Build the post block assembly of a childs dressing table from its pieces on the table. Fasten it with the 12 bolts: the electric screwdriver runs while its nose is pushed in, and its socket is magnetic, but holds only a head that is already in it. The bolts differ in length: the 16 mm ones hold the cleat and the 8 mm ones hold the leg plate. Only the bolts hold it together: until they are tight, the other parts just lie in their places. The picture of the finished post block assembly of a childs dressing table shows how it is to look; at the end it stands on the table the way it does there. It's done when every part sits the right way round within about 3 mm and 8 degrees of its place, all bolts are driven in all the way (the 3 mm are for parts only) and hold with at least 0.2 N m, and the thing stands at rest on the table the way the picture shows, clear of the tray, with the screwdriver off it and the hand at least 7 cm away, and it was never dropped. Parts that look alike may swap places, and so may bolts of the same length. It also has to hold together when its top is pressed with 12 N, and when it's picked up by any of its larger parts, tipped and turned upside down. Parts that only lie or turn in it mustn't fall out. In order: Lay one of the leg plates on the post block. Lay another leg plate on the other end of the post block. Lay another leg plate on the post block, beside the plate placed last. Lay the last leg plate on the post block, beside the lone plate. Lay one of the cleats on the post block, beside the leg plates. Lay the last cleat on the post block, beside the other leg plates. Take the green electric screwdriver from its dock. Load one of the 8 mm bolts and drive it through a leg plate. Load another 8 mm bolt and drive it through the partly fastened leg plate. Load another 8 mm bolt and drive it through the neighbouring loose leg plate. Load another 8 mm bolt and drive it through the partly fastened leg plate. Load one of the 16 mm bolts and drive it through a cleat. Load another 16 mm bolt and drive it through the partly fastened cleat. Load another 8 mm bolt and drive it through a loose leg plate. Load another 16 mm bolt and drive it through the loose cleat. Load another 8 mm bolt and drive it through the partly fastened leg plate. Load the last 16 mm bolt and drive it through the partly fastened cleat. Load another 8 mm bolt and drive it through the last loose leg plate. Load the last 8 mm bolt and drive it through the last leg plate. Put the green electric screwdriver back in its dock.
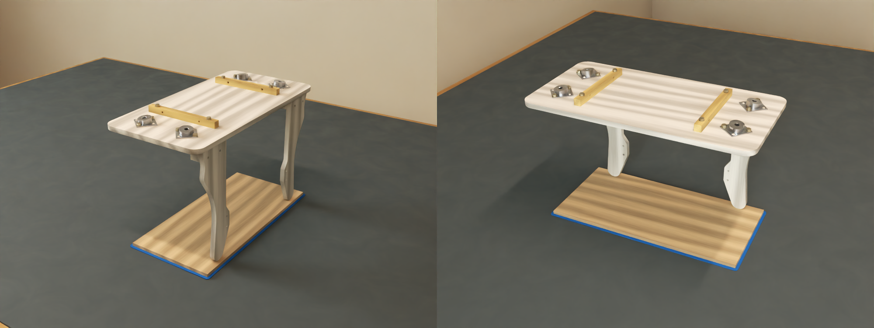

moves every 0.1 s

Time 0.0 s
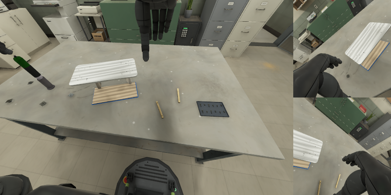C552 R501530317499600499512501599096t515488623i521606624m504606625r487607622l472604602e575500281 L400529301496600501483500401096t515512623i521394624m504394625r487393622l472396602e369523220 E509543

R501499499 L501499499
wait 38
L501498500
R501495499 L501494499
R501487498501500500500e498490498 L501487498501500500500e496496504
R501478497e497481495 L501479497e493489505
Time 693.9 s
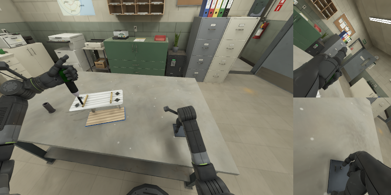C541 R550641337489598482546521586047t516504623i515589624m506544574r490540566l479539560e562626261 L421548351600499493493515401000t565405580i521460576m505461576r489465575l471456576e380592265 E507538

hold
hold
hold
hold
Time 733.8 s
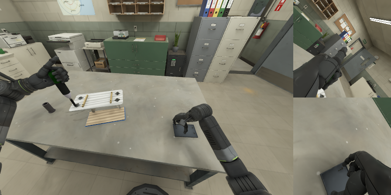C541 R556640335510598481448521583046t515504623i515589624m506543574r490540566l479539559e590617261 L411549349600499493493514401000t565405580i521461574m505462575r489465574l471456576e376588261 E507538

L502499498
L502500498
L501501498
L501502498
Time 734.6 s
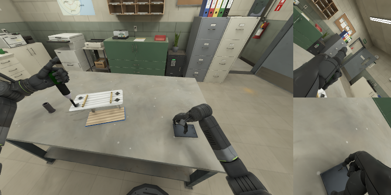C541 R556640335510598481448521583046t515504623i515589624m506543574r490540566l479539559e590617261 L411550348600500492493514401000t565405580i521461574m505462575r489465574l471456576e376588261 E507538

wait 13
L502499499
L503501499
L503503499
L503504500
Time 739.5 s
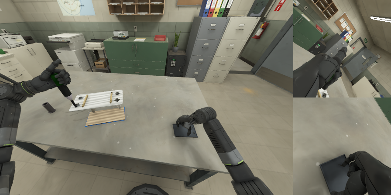C541 R562644334510598481448521583046t515504623i515589624m506543574r490540566l479539559e593618258 L412552348600502493493515401000t565405580i521460574m505461576r489465574l471456576e381595264 E507538

R499488502
R499490504502500502500
R498496508505499505500t500502497i500496494
R497506512509498508500t500506491i501491485
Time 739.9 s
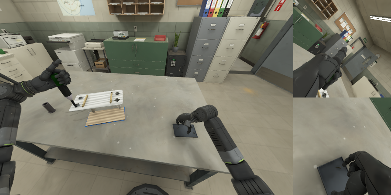C541 R561640336508598484447517583045t516505623i515587623m506543574r490540566l479539559e593617259 L412552348600502493493516401000t565405580i521461574m505462575r489465574l471456576e381594264 E507538

R496512515510498509500t500511484i501490485
R496514513509499508500t500511487i501490491
R497510510507499507500t501511492i501490497
R499506505t501509497i501490499
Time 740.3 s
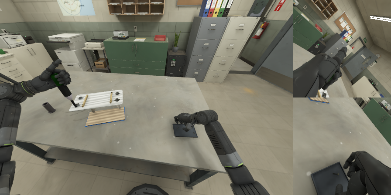C541 R559646341497600496444502583024t516519607i516573608m506543574r490540566l479539559e592620255 L412552348600502493492515402000t565405580i521461574m505462575r489465574l471456576e381594264 E507538

Rt502511499i501495500
Rt501508500i501495500
Ri501495500
Rt500505500i500495500
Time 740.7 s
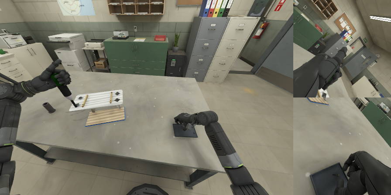C541 R559646342496600497444500583009t518530607i518565608m506543574r490540566l479539559e591620255 L412552348600502493492515402000t565405580i521461574m505462575r489465574l471456576e381594264 E507538

hold
Rt500501498i501494498m500500499r500500499l500500499 L501505501
Rt501508495i503487494m500500497r500500497l500500497
Rt502515491i504482489m500500497l501500497
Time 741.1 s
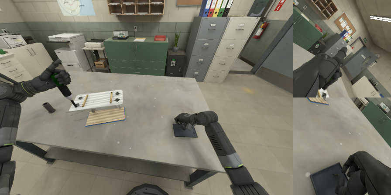C541 R559646342496600497444500583001t518534604i519557605m506543573r490540565l478539558e591620255 L412552348600502493492516402000t565405580i521461574m505462575r489465574l471456576e380594264 E507538

Rt502514493i502487493m500500497r500500497l501501497
Rt499495503i498509505m500500502r500500502l500500502
Rt499494504m500500502r500500502
Rm500500502r500500502
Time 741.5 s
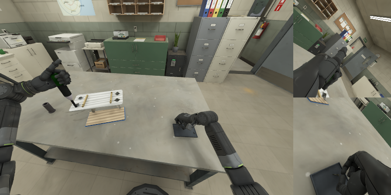C541 R559646342496600497444500583000t518537604i519557606m506543573r490540565l479539558e591620255 L412552348600502493492516402000t565405580i521461574m505462575r489465574l471456576e380594264 E507538

Rm500500502r500500501l500500501
hold
hold
hold
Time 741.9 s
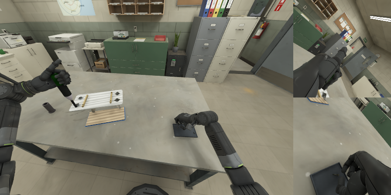C541 R559646342496600497444500583002t517534606i518560608m506543574r490540566l479539559e591620255 L412552348600502493492516402000t565405580i521461574m505462575r489465574l471456576e380594264 E507538

hold
hold
hold
hold
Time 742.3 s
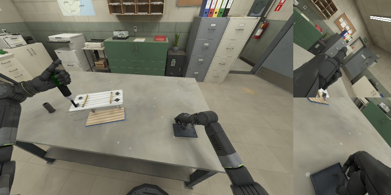C541 R559646342496600497444500583003t517534606i518560608m506543574r490540566l479539559e591620255 L412552348600502493492516402000t565405580i521461574m505462575r489465574l471456576e380594264 E507538

hold
hold
hold
hold
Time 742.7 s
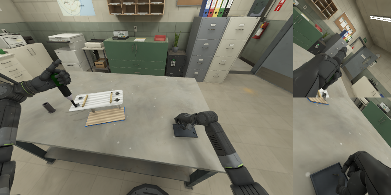C541 R559646342496600497444500583003t517534606i518560608m506543574r490540566l479539559e591620255 L412552348600502493492516402000t565405580i521461574m505462575r489465574l471456576e380594264 E507538

hold
hold
hold
hold
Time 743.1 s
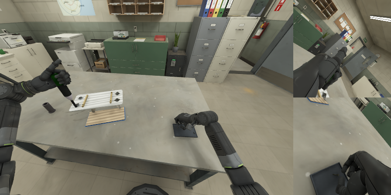C541 R559646342496600497444500583003t517534606i518560608m506543574r490540566l479539559e591620255 L412552348600502493492516402000t565405580i521461574m505462575r489465574l471456576e380594264 E507538

hold
R500500500500499500500 L501504501
R498503501500495500500 L500501501
R497506502500490500500 L499499501
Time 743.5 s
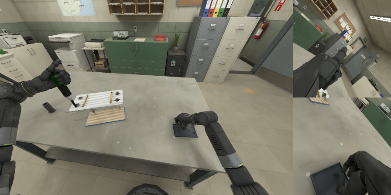C541 R559647342496600497442500582003t517534606i518560608m506543574r490540566l479539559e592620255 L412552348600502493492515401000t565405580i521461574m505462575r489465574l471456576e380594264 E507538

R496510502500485500500 L498496502
R496512502500484500500 L498496501
R497512501500489500500 L499495501
R498509500 L500494500
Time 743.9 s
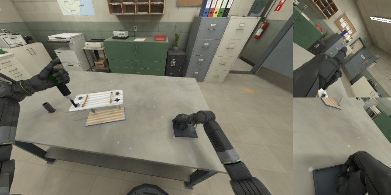C541 R558650343497600496429501570003t517534606i518560608m506543574r490540566l479539559e592618258 L411551349600501492492515401000t565405580i521461574m505462575r489465574l471456576e380594264 E507538

R500506499 L501492499
R501504499 L502489498
L502484497r499499495
L502482498
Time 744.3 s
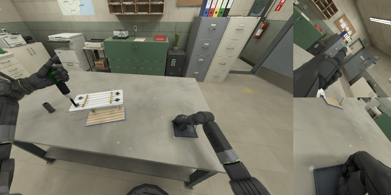C541 R558653343497600496428500569002t517534606i518560607m506543574r490540566l479539559e592618258 L411548349600499493493514401000t565405580i521461574m505462575r489465574l471456576e380593265 E507538

L501480498
L501480499
L501487499
Ri499500501 L501493499
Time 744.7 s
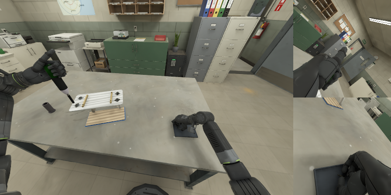C541 R558653343497600496428500569002t517534606i518560607m506543574r490540566l479539559e592619258 L411541349600499492493514401000t565405580i521461574m505462575r489465574l471456576e379589266 E507538

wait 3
Rt500502500i500499500
Rt500502499i500498499m500500499
Rt501504498i501496498m500500497r500501498l500500498
R501501499r500500497l501500497
Ri500497499m500500497r500500497l501501497
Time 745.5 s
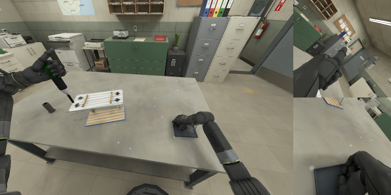C541 R558653343497600496428500569000t518537605i519557606m506543572r490540564l479539557e592619258 L411541349600499493493514401000t565405580i521461574m505462575r489465574l471456576e379589266 E507538

Rt500502500i500498500m500500497r500500497l501501497
R501499499m500500497r500500497
Rt500502500i500499500m500500497r500500497l500500498
Ri500499500m500500497r500501497l500500498
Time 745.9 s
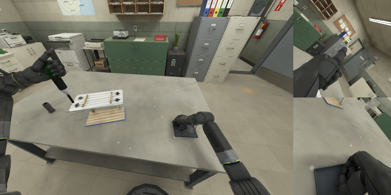C541 R558653343497600496428501569000t518539605i519555606m506543568r490540560l479540554e592619258 L411541349600499493493514401000t565405580i521461574m505462575r489465574l471456576e379589266 E507538

Rm500500497r500501497l500500498
Rt500502499i500498500m500500497l500501498
Rt500499501i500500501m500500497r500501498
Rt500500501i500499501m500501500r500501500l500501500
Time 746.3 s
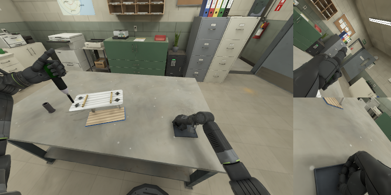C541 R558653343497600496428501569000t518540604i519554606m507543564r490541557l479541552e592619258 L411541349600499493493514401000t565405580i521461574m505462575r489465574l471456576e379589266 E507538

R501500499t500501500i500499500
R501501499i500498500
Rt500502499
hold
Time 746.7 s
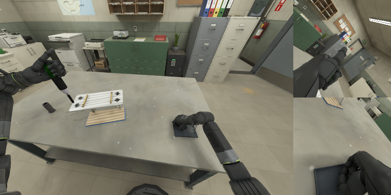C541 R558653343497600496428500569000t518540605i519554606m507544565r490542558l478541552e592619258 L411541349600499493493514401000t565405580i521461574m505462575r489465574l471456576e379589266 E507538

R501502499l500500501
hold
hold
R501501499
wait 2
R501502499
hold
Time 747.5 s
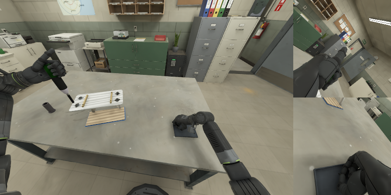C541 R558653343497600496428500569000t518540605i519553606m507544565r490542558l478541553e592619258 L411541349600499493493514401000t565405580i521461574m505462575r489465574l471456576e379589266 E507538

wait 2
Rt500502500
hold
Re508495500
Rm500500501r500500501
R501501499i500498499l501499501
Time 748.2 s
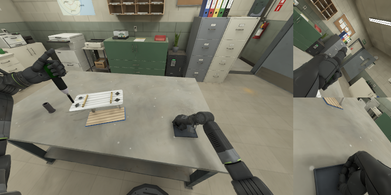C541 R558653343497600496428500569000t518540605i519553607m507544565r490542558l478541553e594617258 L411541349600499493493514401000t565405580i521461574m505462575r489465574l471456576e379589267 E507538

hold
R501500499m500500501
Rr500500501
Rm500500501
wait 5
Re503498500
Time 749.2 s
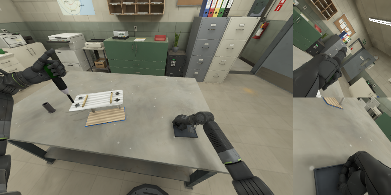C541 R558653343497600496428500569000t518540605i519554607m507544567r490542560l479540554e594617258 L411541349600499493493514401000t565405580i521461574m505462575r489465574l471456576e379589266 E507538

hold
R501499499r500500499
R500498499m500500499l500500499
R500497499t500501500
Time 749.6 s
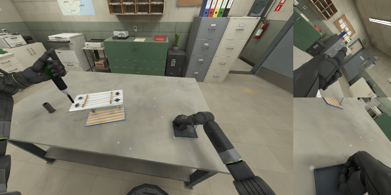C541 R558653343497600496428501569000t518540605i519554607m507544566r490542559l479540554e595617258 L411541349600499493493514401000t565405580i521461574m505462575r489465574l471456576e379589266 E507538

R500496500
R501496500i500498499
Rm500500501r500500501l500500501
hold
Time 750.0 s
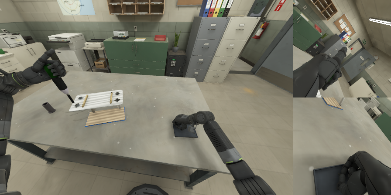C541 R558652343497600496428501569000t518540605i519554607m507544566r490542560l478540554e595616258 L411541349600499493493514401000t565405580i521461574m505462575r489465574l471456576e379589266 E507538

Rm500500502
Rr500500501l500500501
hold
Rt499500500m500500501
hold
Rl501500501
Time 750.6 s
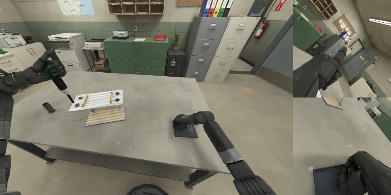C541 R558652343497600496428501569000t518540606i519553607m507544568r490542560l478540555e595616258 L411541349600499493493514401000t565405580i521461574m505462575r489465574l471456576e379589266 E507538

Rr500499501
Rt500501500
hold
Ri500499499
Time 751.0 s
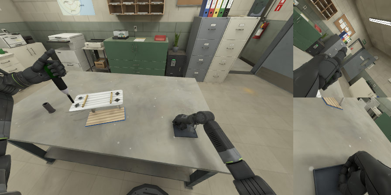C541 R558652343497600496428501569000t517540606i519553607m507544568r490541561l479540556e595616258 L411541349600499493493514401000t565405580i521461574m505462575r489465574l471456576e379589266 E507538

hold
Rm500500501
hold
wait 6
Rt501500500
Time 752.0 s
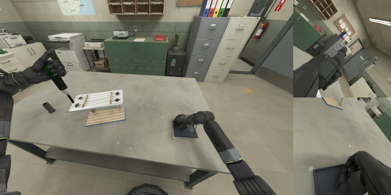C541 R558652343497600496428501569000t517540606i519554607m507544569r490541561l479540556e595616258 L411541349600499493493514401000t565405580i521461574m505462575r489465574l471456576e379589266 E507538

hold
hold
hold
Ri500499500
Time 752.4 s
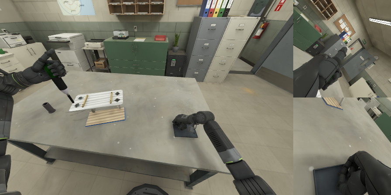C541 R558652343497600496428501569000t518540606i519554607m507544569r490541561l479540556e595616258 L411541349600499493493514401000t565405580i521461574m505462575r489465574l471456576e379589266 E507538

hold
hold
hold
hold
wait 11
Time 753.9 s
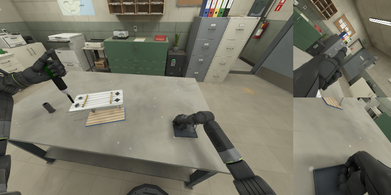C541 R558652343497600496428501569000t518540606i519554607m507544569r490541561l479540556e595616258 L411541349600499493493514401000t565405580i521461574m505462575r489465574l471456576e379589266 E507538

Ri500498499
hold
R501498499 L504497498
R501495499t499501500 L509495498
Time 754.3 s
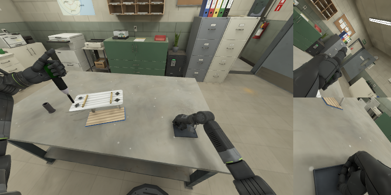C541 R558652343497600496428501569000t518540606i519553607m507544569r490541561l479540556e595616258 L411541349600499493493514401000t565405580i521461574m505462575r489465574l471456576e379589266 E507538

R501490498 L520494497500501501500
R501484498502501498500 L536495496500502501500
R501480496504503495500t500501500 L550496495500503501500
R501477493507504490500 L558497494500503501500
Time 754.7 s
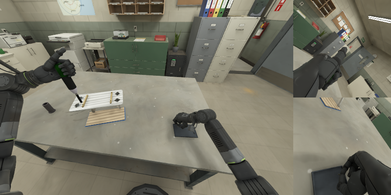C541 R558646342502600500429501571000t518540606i519553607m507544569r490541561l479540556e596616258 L426540347599499489490514402000t565405580i521461574m505462575r489465574l471456576e381592267 E507538

R502476490510506486500 L560497494501503501500
R502474489514508483500 L561498494501503501500e506505506
R502475488515509482500 L560499494500503501500
R502476487515509481500 L560498494500503501500
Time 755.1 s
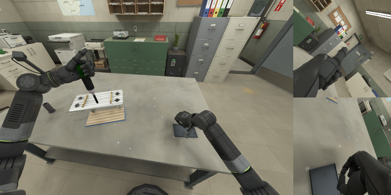C541 R559636339525595516438503578000t518540606i519553607m507544569r490541561l479540556e598616254 L449540345599500485485514402000t565405580i521461574m505462575r489465574l471456576e383594270 E507538

R501478488515509480500 L560498494500503501500
R501482489514508479500 L561498494500503501500
R501485491513508478500 L560498494500503501500
R501489491512508477500 L561498495500503501500
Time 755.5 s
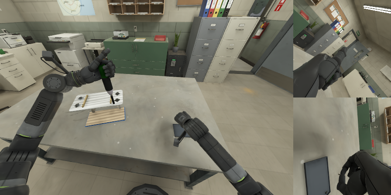C541 R560629335553580528448504586000t518540606i519553607m507544569r490541561l479540556e597618253 L473540343598499480480514403000t565405580i521461574m505462575r489465574l471456576e388594277 E507538

R501491492511508477500 L560498495500502501500e515495526
R501493492511507477500 L561499495500502501500
R501492492511507477500 L561499495500503501500
R502493493511508477500 L561499495500503501500
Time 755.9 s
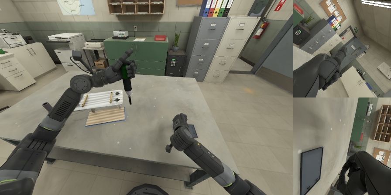C541 R561625332577555532459505591000t518540606i519553607m507544569r490541561l479540556e592620254 L496540341597499475476514404000t565405580i521461574m505462575r489465574l471456576e396593288 E507538

R501493493510508477500 L561499495501502501500
R501494493510507478500 L561499494501502501500
R501495494509506481500 L561499495500503501500
R501496495507505486500 L562498495500503501500
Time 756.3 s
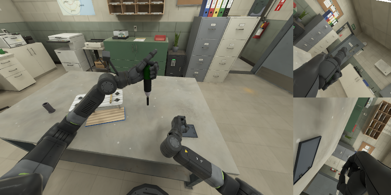C541 R561622330592527529469503595000t518540606i519553607m507544569r490541561l479540556e588621255 L519541339596499471471514405000t565405580i521461574m505462575r489465574l471456576e411594299 E507538

R501497497504503492500 L561498496500502501500
L560498496500502501500
L553498496500502501500
R500499498500500499500 L540498496
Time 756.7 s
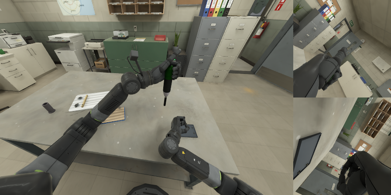C541 R561622329593522528470503596000t518540606i519553607m507544569r490541561l479540556e587621256 L541540337594499467468514406000t565405580i521461573m505462575r489465574l471456576e430594306 E507538

L525498498501500501500
L511499499501500501500
hold
L499498499
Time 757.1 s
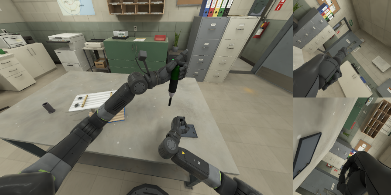C541 R561621329593522528470503596000t518540606i519553607m507544569r490541561l479540556e587621256 L546541337594499467467514406000t565405580i521461573m505462575r489465574l471456576e436594307 E507538

hold
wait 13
L502499498
L508500495500501501500e504497502
L518503490500503501500
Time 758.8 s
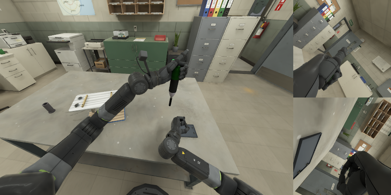C541 R561621329593522528470503595000t518540606i519553607m507544569r490541561l479540556e587621256 L547541337594499467467514407000t565405580i521461573m505462575r489465574l471456576e437594307 E507538

L531506484501505501500
L540512479501506501500
L542517478500505502500
L538523480500503501500
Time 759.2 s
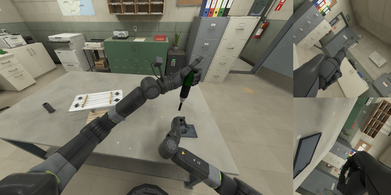C541 R561622329593522528471503596000t518540606i519553607m507544569r490541561l479540556e587621256 L560546330592500460461514409000t565405580i521461573m505462575r489465574l471456576e446596307 E507538

L530526483
L523528486501501501500
L515526490
L509523494500500501500
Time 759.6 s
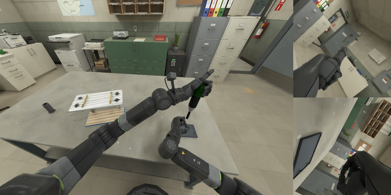C541 R561622329593522528470503596000t518540606i519553607m507544569r490541561l479540556e587621256 L571557325591500458459514410000t565405580i521461573m505462575r489465574l471456576e453602303 E507538

L503516497
L501510499
L499504499
hold
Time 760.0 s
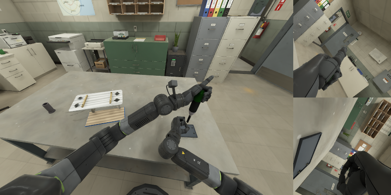C541 R561622329593522528470503595000t518540606i519553607m507544569r490541561l479540556e587621256 L572562324591500459459513410000t565405580i521461573m505462575r489465574l471456576e453604301 E507538

L498498499501500501500
L499498499
hold
hold
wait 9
